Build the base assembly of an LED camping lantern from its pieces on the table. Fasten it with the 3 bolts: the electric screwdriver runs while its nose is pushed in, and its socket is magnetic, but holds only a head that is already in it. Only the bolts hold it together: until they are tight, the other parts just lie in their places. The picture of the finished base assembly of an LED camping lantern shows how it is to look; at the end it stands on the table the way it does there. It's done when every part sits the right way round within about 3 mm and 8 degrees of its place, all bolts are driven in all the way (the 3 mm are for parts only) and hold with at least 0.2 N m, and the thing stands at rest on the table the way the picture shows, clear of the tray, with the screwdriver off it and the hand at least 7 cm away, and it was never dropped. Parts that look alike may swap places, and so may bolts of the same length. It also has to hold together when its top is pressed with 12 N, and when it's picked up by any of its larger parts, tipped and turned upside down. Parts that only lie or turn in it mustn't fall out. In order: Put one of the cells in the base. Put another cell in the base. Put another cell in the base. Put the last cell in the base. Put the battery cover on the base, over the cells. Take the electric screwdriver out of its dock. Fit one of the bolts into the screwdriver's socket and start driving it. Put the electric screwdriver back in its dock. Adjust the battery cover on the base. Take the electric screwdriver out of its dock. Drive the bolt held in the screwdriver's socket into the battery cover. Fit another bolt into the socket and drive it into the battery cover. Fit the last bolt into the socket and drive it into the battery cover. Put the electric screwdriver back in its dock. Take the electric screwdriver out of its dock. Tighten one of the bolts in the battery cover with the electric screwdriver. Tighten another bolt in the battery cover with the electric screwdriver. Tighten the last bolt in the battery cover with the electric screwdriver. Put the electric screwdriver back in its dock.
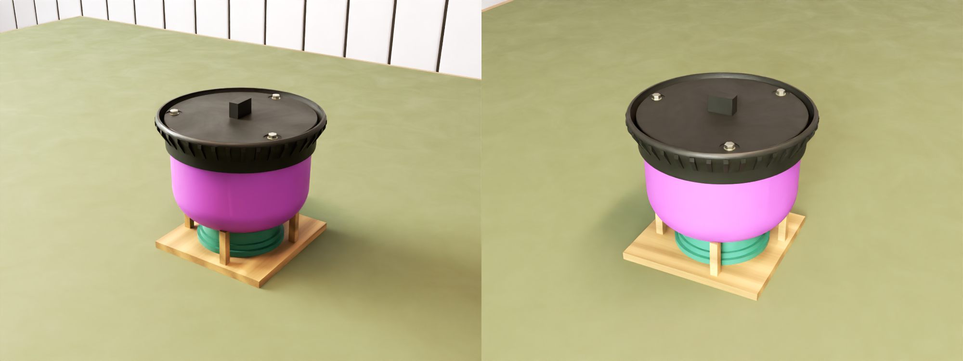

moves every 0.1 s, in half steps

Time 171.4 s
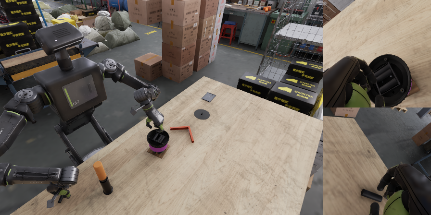C539 R379714346500600500402500520014t517527606i518567608m507544575r490540566l479539560e337640338 L487683423486599508412484544013t517473607i517433608m507456574r490460566l479461559e482670496

R487512505500468500500
R489512504500474500500
R491514504500484500500
R494516502500492500500
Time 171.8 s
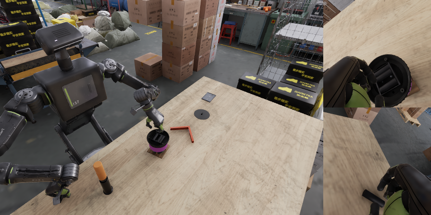C539 R377717346500600501400500504014t517527606i518567608m507544575r490540566l479539560e336641338 L487683423486599508412484544013t517473607i517433608m507456574r490460566l479461559e482670496

R498516501
R501510502
hold
hold
R498498501t500505500i500495500
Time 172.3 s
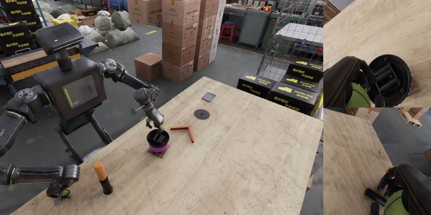C539 R377720346500600501400500503014t517527606i518567608m507544575r490540566l479539560e336642338 L487683423486599508412484544013t517473607i517433608m507456574r490460566l479461559e482670496

hold
Ri500495500
R499498503t500502500i501495500
Ri501495500
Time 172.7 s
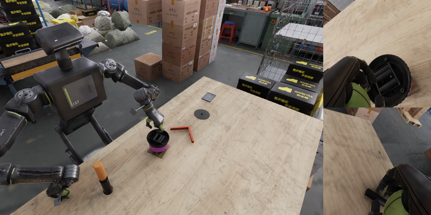C539 R377720346500600500400500503006t517532606i518561608m507544574r490540566l479539560e336642339 L487683423486599508412484544013t517473607i517433608m507456574r490460566l479461559e482670496

Rt500502500i501495500
Rt500503500i500495500
Rt500504500i500495500
Rt500501499i500498498m500500499
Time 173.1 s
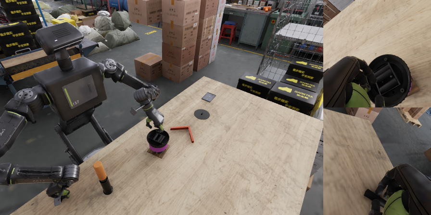C539 R377720346500600500400500503003t517533607i518557609m507544574r490540566l479539560e336642339 L487683423486599508412484544013t517473607i517433608m507456574r490460566l479461559e482670496

Rt501504497i501496496m500500497r500501498l500500498
Rt501506496i502494495r500500497
Rm500500497l501500497
Ri501493497m500500497r500500497
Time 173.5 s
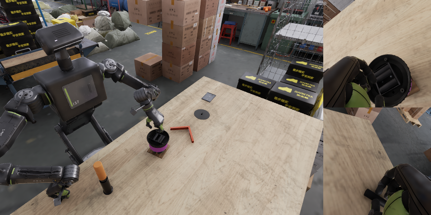C539 R377720346500600500400500503003t518533607i519557608m507544572r490540564l479539558e336642339 L487683423486599508412484544013t517473607i517433608m507456574r490460566l479461559e482670496

Rt500506497m500500497r500500497l501501497
Rm500500497
Rm500500497r500500497l500500498
Rm500500497l500500498
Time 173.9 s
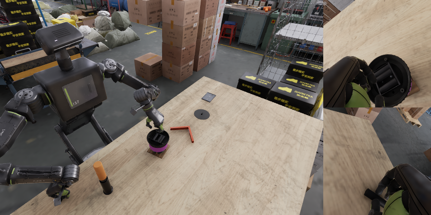C539 R377720346500600500400500503003t518533607i518557609m507544568r490540560l479540555e336642339 L487683423486599508412484544013t517473607i517433608m507456574r490460566l479461559e482670496

Rm500500497r500501497l500500498
Rm500500497l500501498
Rr500501498l500501498
Rm500501498r500501499
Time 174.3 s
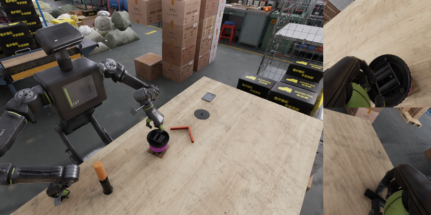C539 R377720346500600500400500503003t518533607i518557609m507544564r490541557l479541552e336642339 L487683423486599508412484544013t517473607i517433608m507456574r490460566l479461559e482670496

Rl500501499
Rr499501499
Ri502492496r499501499
Rr500501499
hold
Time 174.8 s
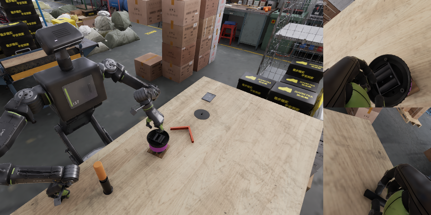C539 R377720346500600500400500503003t518533607i519557609m507545563r490542556l478542551e336642339 L487683423486599508412484544013t517473607i517433608m507456574r490460566l479461559e482670496

hold
hold
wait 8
Ri500493496
hold
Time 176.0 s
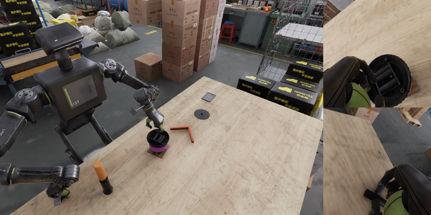C539 R377720346500600500400500503003t518533607i519557609m507545563r490543556l478542551e336642339 L487683423486599508412484544013t517473607i517433608m507456574r490460566l479461559e482670496

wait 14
Rt500507496
hold
hold
hold
hold
hold
R499494503
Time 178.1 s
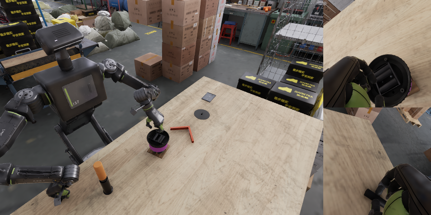C539 R377720346500600500400500503003t518533607i518557609m507545563r490543556l478542551e336642339 L487683423486599508412484544013t517473607i517433608m507456574r490460566l479461559e482670496

R498474501e499482498
R497450499e498464494
R500426500e499442492
R501410502e499430492
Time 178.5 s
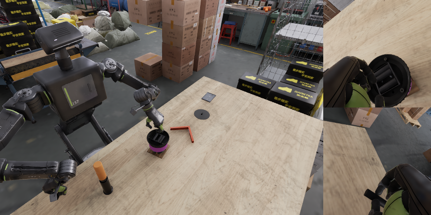C539 R377707346500600500400500503003t518533607i518557609m507545563r490543556l478542551e335635337 L487683423486599508412484544013t517473607i517433608m507456574r490460566l479461559e482670496

R503396501e498420494
R500394504e496428500
R500396504e493432503 Le502498499
R497408503
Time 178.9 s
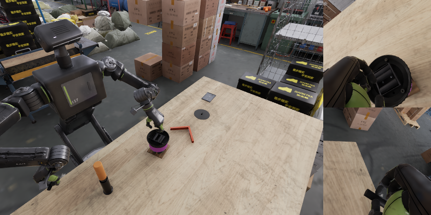C539 R377686346500600500400500503003t518533607i518557609m507545563r490543556l478542551e333618337 L487684423486599508412484544013t517473607i517433608m507456574r490460566l479461559e481668497

R496430501e494462507
R500448500
R500478500e505480502
R500492500
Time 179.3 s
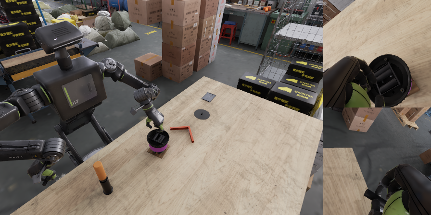C539 R377677346500600500400500503003t518533607i518557609m507545563r490543556l478542551e332612338 L487683424486599508412484544013t517473607i517433608m507456574r490460566l479461559e482669497

Rt499507496
hold
hold
B500502500
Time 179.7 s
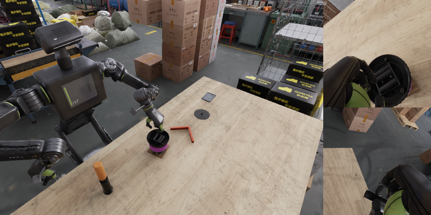C539 R377677346500600501400500503003t516533607i518557609m507545563r490543556l478542551e332612338 L487683423486599508412484544013t517473607i517433608m507456574r490460566l479461559e482669497

Rt501506496 B502508500
R501498504 B504518500
B506529500
B507539501
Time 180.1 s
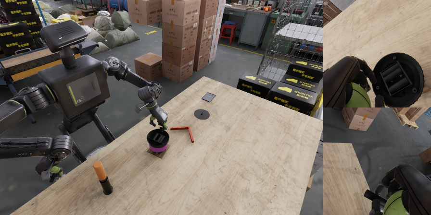C539 R384677352500600501400500503003t517533607i518557609m507545563r490543556l478542551e339611342 L494683429486599508412484544013t517473607i517433608m507456574r490460566l479461559e488669501

B509547501
B510555501
B511560501
B512563501
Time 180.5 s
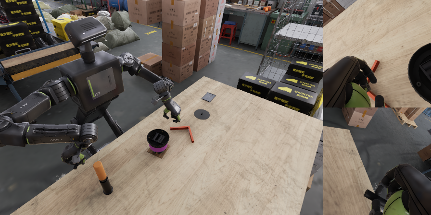C539 R404677367500600501400500503003t517533607i518557609m507545563r490543556l478542551e357612356 L514683445486599508412484544013t517473607i517433608m507456574r490460566l479461559e506669516

B513565501
B513565501
B512562501
B511558501
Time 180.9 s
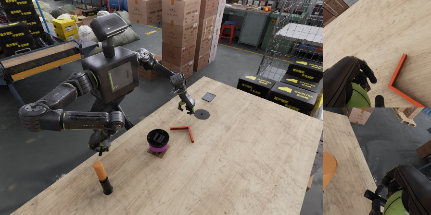C539 R427677384500600500400500502003t517533607i518557609m507545563r490543556l478542551e380612374 L537683462486599508412484544013t517473607i517433608m507456574r490460566l479461559e528669533

B510552500
B508545500
B507536500
B505526501
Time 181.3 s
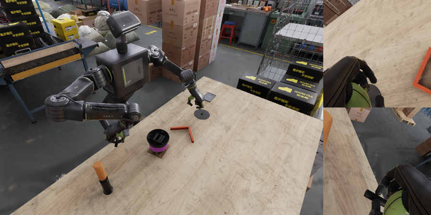C539 R442677396500600500400500502003t517533607i518557609m507545563r490543556l478542551e396612386 L552683474485599507412484544013t517473607i517433608m507456574r490460566l479461559e544669546

B503516501
hold
hold
hold
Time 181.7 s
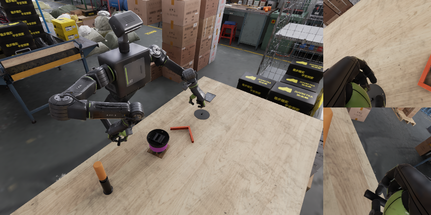C539 R443677397500600500400500502003t517533607i518557609m507545563r490543556l478542551e399612389 L553683475486599508412484544013t517473607i517433608m507456574r490460566l479461559e547669548

hold
hold
hold
hold
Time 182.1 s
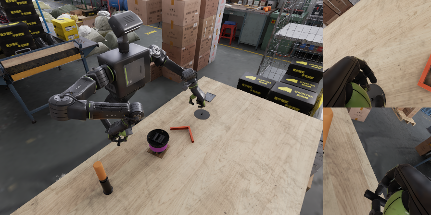C539 R444677397500600500400500502003t517533607i518557609m507545563r490543556l478542551e399612388 L553683475486599508412484544013t517473607i517433608m507456574r490460566l479461559e547669548

hold
hold
hold
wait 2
R504492505500502500500
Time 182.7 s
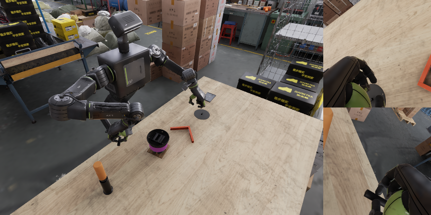C539 R444677397500600500400500502003t517533607i518557609m507545563r490543556l478542551e399612388 L553683475486599508411484544013t517473607i517433608m507456574r490460566l479461559e547669548

R514478510500506500500
R530470518502510499500
R551472528504516499500
R567484537504520499500
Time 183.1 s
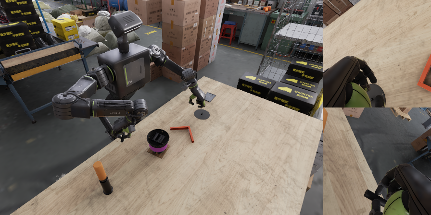C539 R449673400500600502400500508003t517533607i518557609m507545563r490543556l478542551e405609388 L553683475486599508411484544013t517473607i517433608m507456574r490460566l479461559e547669548

R576502542504522499500e578492503
R580516543503522497500
R580526543503522497500
R578532543505522496500
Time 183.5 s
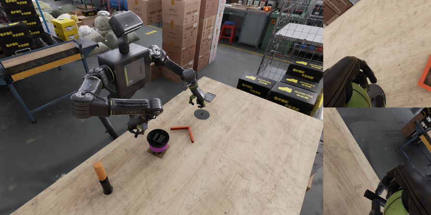C539 R468675409502600504403501526003t517533607i518557609m507545563r490543556l478542551e423610389 L553683475486599508412484544013t517473607i517433608m507456574r490460566l479461559e547669548

R576534544505524496500e571518512
R574534543502522495500
R574536536502520495500
R564536529502518495500
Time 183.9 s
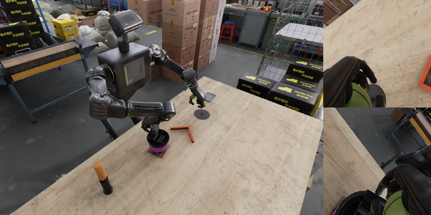C539 R482682417504600506408502540003t517533607i518557609m507545563r490543556l478542551e438615392 L553683475486599508411484544013t517473607i517433608m507456574r490460566l479461559e547669549

R546528521502514495500
R526520514501510497500e523510511
R508508505
R501500502
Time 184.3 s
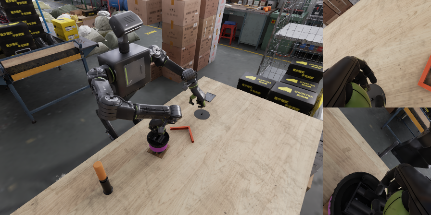C539 R492688421506600506413502549003t517533607i518557609m507545563r490543556l478542551e444618395 L553683475486599508412484544013t517473607i517433608m507456574r490460566l479461559e547669548

R498496501501500497500
hold
hold
hold
hold
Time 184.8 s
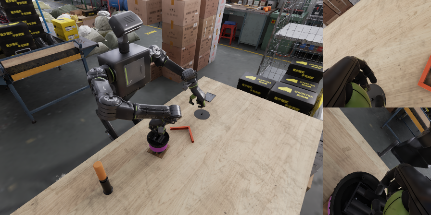C539 R492688421507600507413503549003t517533607i518557609m507545563r490543556l478542551e443618395 L553683475486599508412484544013t517473607i517433608m507456574r490460566l479461559e547669548

hold
Ri502492495
hold
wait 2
R497500499
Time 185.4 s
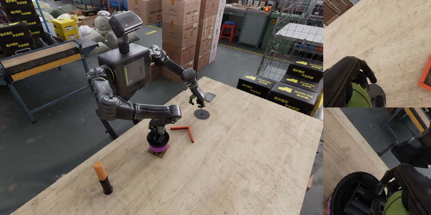C539 R492688421507600507413503549003t517533607i519557609m507545563r490543556l478542551e443618395 L553683475486599508412484544013t517473607i517433608m507456574r490460566l479461559e547669548

R494504496498500501500
R493506494
R493506494500502500500
R494508496
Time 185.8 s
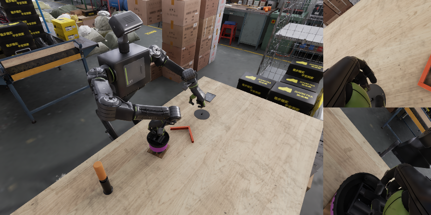C539 R491689420507600506413503549003t517533607i519557609m507545563r490543556l478542551e443618394 L553683475486599508412484544013t517473607i517433608m507456574r490460566l479461559e547669548

R495508498
R496508501
R498510501
R500510500
